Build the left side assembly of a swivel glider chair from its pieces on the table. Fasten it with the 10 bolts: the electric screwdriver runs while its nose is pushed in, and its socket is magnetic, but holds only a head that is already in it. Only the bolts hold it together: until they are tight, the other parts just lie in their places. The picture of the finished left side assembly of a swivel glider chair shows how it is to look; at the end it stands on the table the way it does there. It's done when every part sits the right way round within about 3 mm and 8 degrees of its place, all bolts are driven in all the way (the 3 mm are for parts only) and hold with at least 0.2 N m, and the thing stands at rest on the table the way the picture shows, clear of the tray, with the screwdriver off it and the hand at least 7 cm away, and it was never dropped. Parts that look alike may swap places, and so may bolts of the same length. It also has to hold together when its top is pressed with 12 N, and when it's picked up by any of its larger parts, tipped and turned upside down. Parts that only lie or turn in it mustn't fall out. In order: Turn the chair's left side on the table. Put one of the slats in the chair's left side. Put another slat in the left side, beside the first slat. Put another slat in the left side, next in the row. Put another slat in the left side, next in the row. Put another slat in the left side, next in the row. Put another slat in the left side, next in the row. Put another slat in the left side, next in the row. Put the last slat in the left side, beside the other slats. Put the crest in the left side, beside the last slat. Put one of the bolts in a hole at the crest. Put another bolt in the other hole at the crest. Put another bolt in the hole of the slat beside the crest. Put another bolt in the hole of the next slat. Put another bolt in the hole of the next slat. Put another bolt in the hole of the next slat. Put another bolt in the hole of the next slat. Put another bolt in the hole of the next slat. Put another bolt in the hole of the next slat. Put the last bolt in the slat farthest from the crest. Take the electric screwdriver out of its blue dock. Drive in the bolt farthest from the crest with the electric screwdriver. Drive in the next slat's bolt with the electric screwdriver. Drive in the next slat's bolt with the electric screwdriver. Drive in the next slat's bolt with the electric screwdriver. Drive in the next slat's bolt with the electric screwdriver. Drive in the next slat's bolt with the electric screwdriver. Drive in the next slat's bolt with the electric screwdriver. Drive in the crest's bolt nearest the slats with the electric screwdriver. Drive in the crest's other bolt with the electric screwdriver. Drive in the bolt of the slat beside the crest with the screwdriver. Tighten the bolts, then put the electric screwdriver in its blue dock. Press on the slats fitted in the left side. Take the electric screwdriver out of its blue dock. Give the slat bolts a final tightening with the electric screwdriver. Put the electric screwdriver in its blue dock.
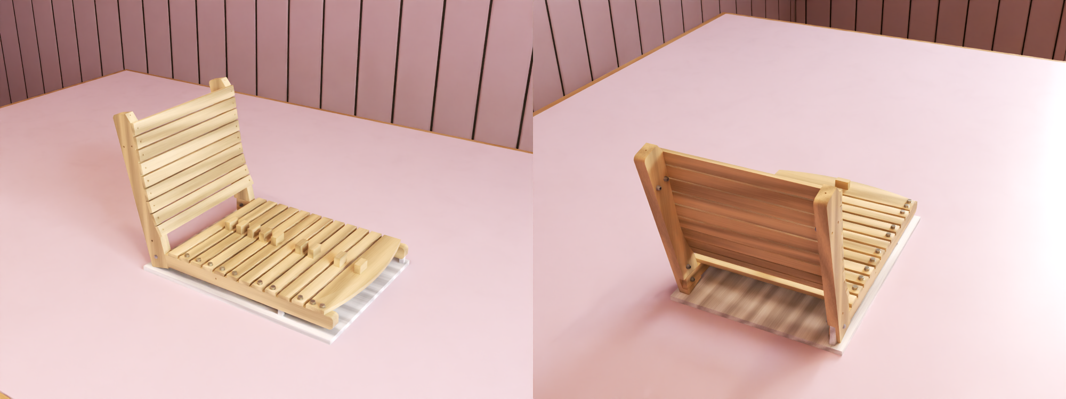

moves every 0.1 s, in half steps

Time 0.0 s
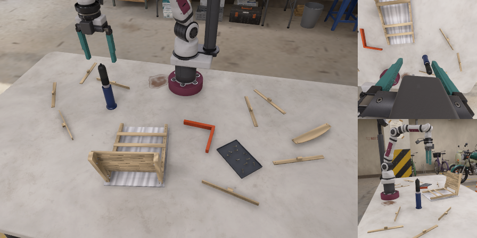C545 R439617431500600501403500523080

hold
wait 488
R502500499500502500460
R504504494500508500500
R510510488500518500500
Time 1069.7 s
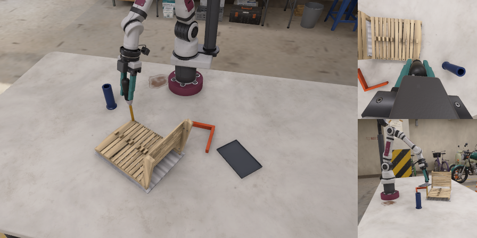C545 R455654426482596478423500564031

hold
hold
R500508500
hold
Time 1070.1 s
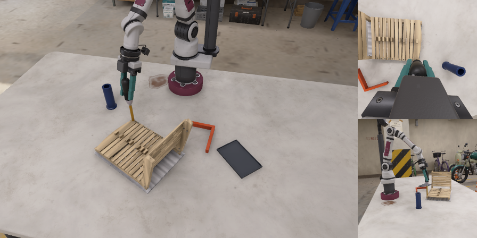C545 R455654426481596478424500565031

hold
hold
hold
hold
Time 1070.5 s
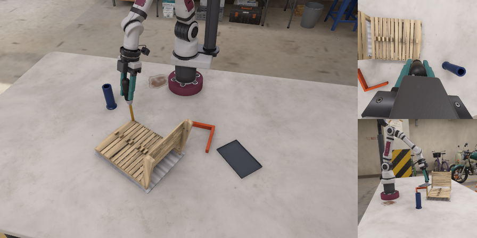C545 R455654426481596478424500565031

hold
R500508500
hold
hold
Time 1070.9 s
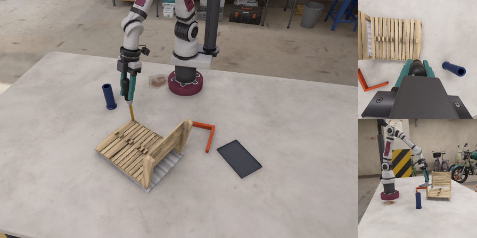C545 R455654426481596478424500565031

hold
hold
hold
R496502495502500499500
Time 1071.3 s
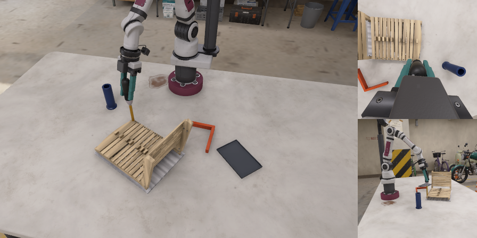C545 R455654426481596478424500565031

R491494488503500497500
R484496480510500492500
R476502471516500485500
R472506466521500481500
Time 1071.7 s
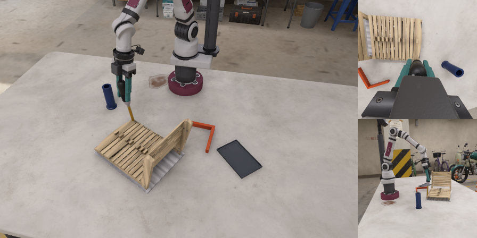C545 R452654423489599488424499565031

R470508467522500479500
R477510473520500479500
R484510480515500483500
R491504487508500493500
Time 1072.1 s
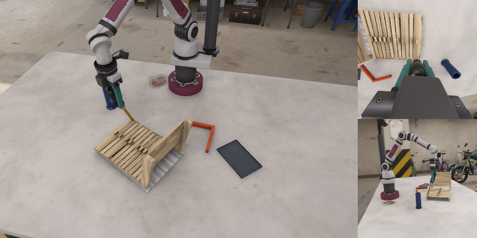C545 R447656418504600506424499565031

R495496493
R497488497
R497482499498500501500
R504478500495500504500
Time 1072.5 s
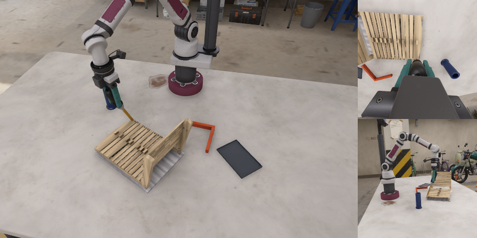C545 R446654417505600506424500565031

R513478501492500507500
R526478505485500512500
R536478510477500519500
R542484514472500522500
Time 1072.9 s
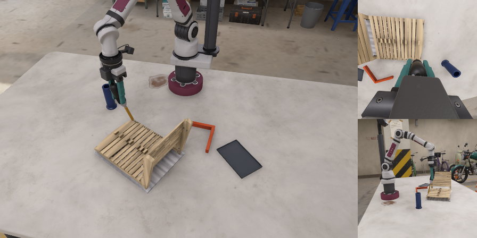C545 R451650417495600495424499565031

R544490513474500521500
R537498512480500516500
R527504509487500511500
R515504505491500505500
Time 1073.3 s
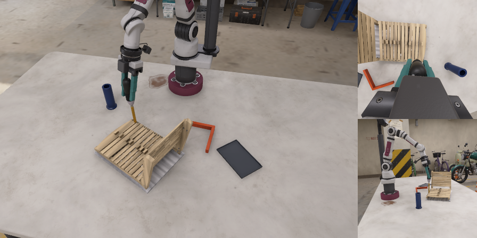C545 R458650420482596480424499565031

R507500502
hold
hold
hold
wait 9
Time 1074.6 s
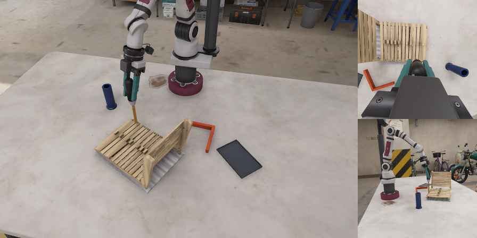C545 R459650420481596478424500565031

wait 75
R505502507
R508504514
R508504514
R503502507
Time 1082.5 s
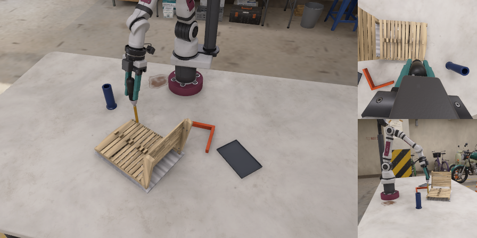C545 R460651422481596478424500565031

R501504502
R500508500
R500510500
R500512500
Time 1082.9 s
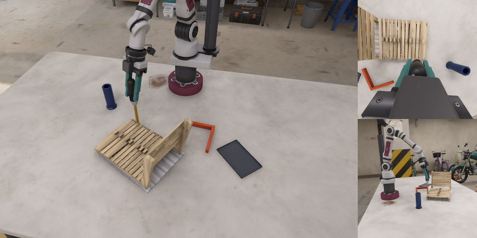C545 R460652422481596478424500565031

R500512500
R500510500
hold
hold
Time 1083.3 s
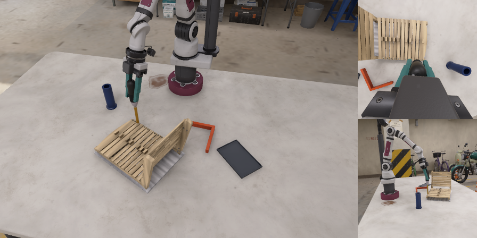C545 R460653422481596479424500565031

hold
hold
R500506500
R500508500
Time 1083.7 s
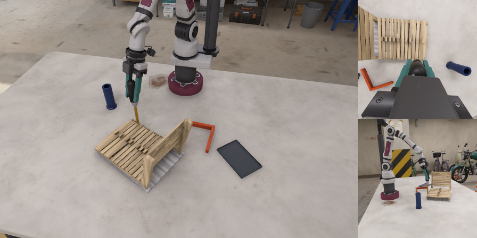C545 R460653422481596479424500565031

hold
hold
hold
R500506500
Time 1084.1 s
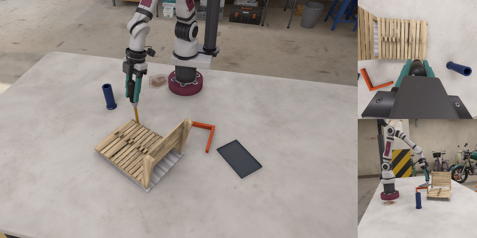C545 R460654422481596479424500565031

R500508500
hold
hold
hold
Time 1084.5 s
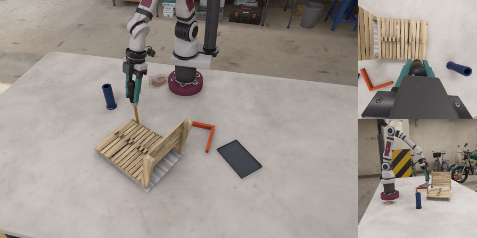C545 R460654422482596478424500565031

hold
R500508500
hold
hold
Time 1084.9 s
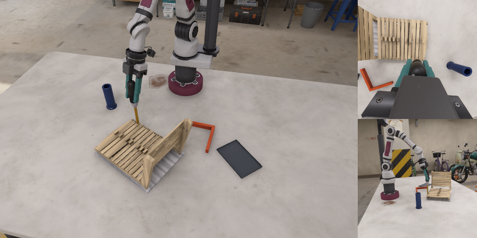C545 R460654422482596479424500565031

hold
hold
R500508500
hold
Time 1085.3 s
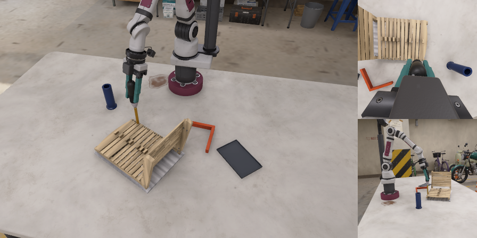C545 R460654422482596479424500565031

hold
hold
hold
hold
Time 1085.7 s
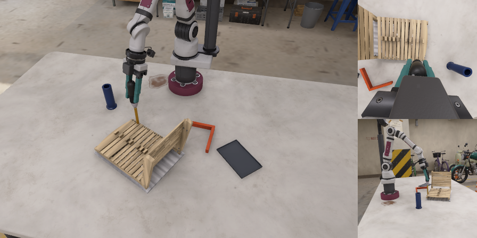C545 R460654422482596478423500564031

hold
hold
R499506498
R495502493502500499500
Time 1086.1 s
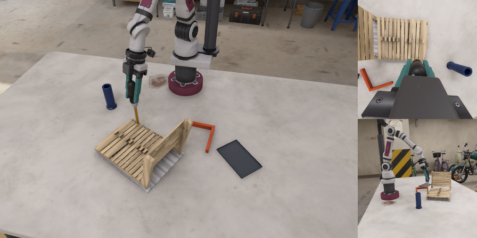C545 R460654422482596479424500565031

R490498485507500495500
R480502476513500489500
R473508470518500485500
R468512467521502481500
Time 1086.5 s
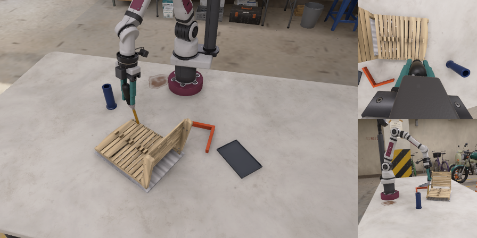C545 R457654418491599491424499565031

R468514467521500481500
R477514473518500485500
R486510482513500489500
R492504490
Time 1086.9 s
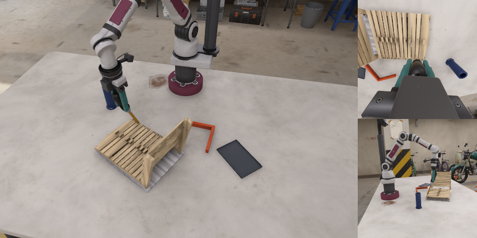C545 R452656413505600508424499565031

R496496495
R498488494
R499482496497500503500
R501478504495500504500
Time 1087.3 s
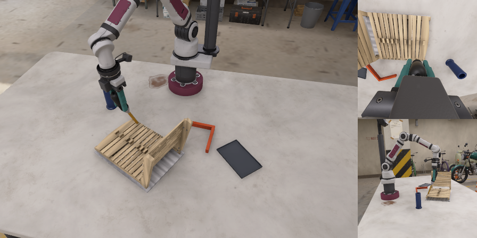C545 R452655413505600507424499565031

R503478514490500508500
R507482525482500515500
R511484534477500519500
R513488538474500523500
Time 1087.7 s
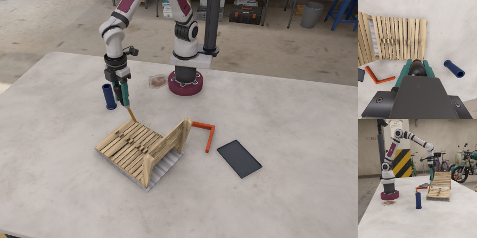C545 R453651417495600494424500565031

R514494535476500520500
R511502528482500515500
R508506521489500511500
hold
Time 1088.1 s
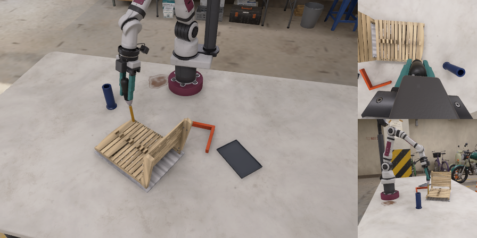C545 R455651423483596480424500565031

R501500504498500501500
R500500500500500500500
hold
hold
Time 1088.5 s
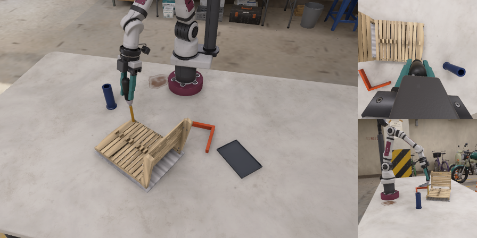C545 R456652423482596480424499565031

hold
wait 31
R504498505
R509498513
R509498513
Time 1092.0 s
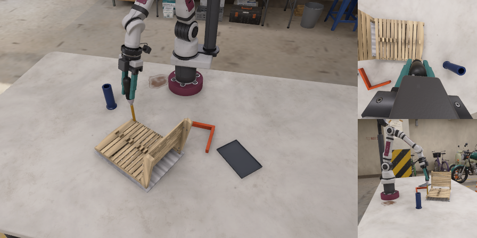C545 R457652425482596479424499565031

R505500507
R501506502
R500508500
R500510500
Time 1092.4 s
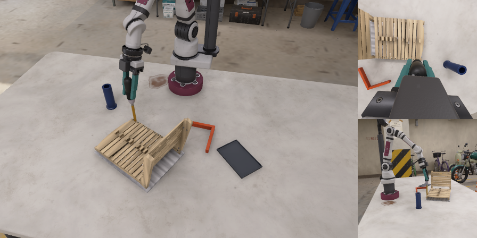C545 R457653425482596480424499565031

R500512500
R501512502
hold
R500506500
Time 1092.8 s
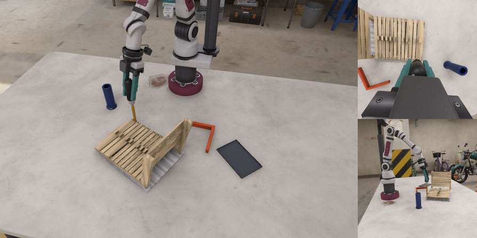C545 R457654425482596479423499564031

R500506500
hold
R501508502
hold
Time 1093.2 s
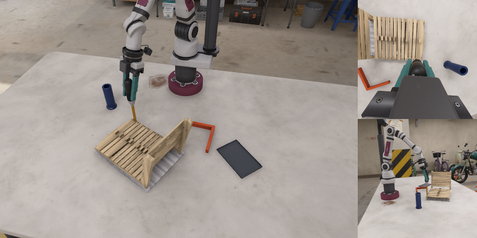C545 R457654425482596479424500565031

hold
R500508500
hold
hold
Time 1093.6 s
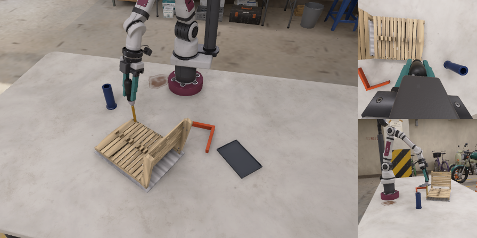C545 R457654425482596479424499565031

hold
hold
hold
hold
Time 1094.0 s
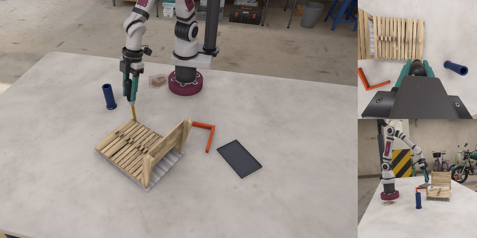C545 R457654425482596479424499565031

hold
R497502497
R490496491503500497500
R482498481510500492500
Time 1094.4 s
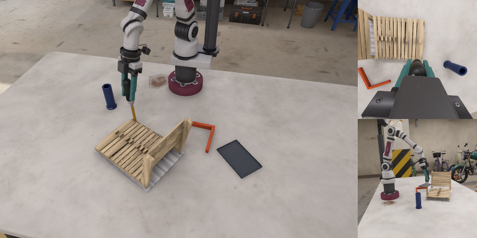C545 R456653424485597482424500565031

R476504471515500488500
R470508467520500484500
R469510465521500481500
R476512471519500482500
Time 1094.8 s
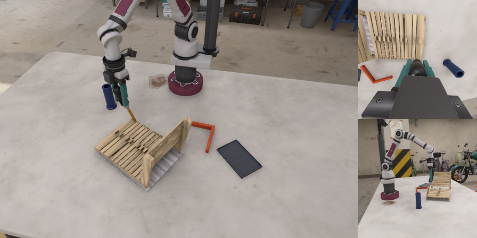C545 R451655418500600501424499565031

R483512479516500485500
R491506488509502490500
R495498493503502497500
R497488497
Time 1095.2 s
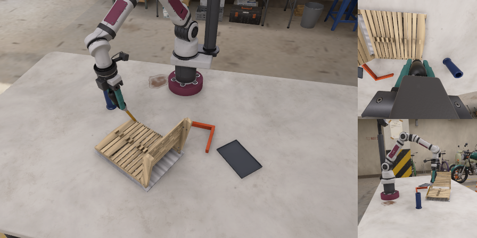C545 R449656416506599508424499565031

R497480497
R501476502494500502500
R505478507492500507500
R509480518485500512500
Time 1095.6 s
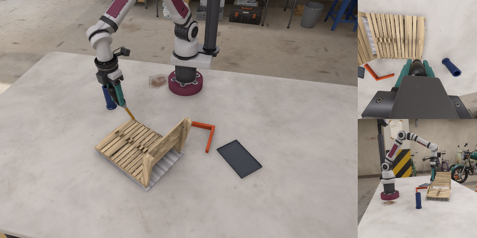C545 R449652417502600504424499565031

R513482527479500519500
R516486535474500521500
R516494537474500523500
R514502531479500519500
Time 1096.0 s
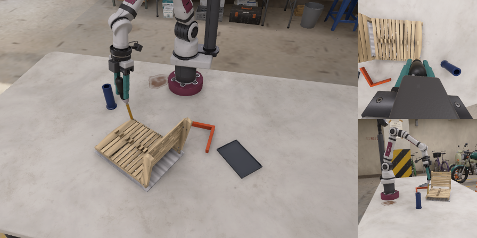C545 R452650424486598485424500565031

R510506522483500513500
R507504512491500505500
hold
hold
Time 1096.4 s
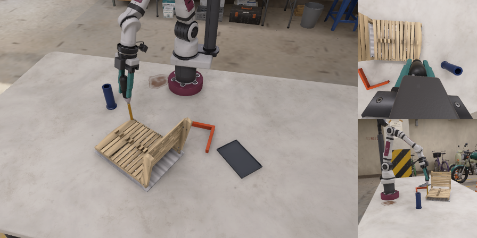C545 R453651426483596480424500565031

hold
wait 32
R501500502
R503500507
R505500513
